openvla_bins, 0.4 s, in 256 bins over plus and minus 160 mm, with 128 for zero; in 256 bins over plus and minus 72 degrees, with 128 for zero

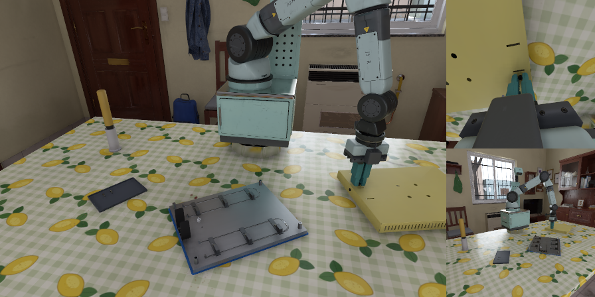R 382 90 825, 1 88 47, -100 4 -6, 9. Camera 1282, -4 -88 -46

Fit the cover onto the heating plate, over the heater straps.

135 99 98 126 115 141 0
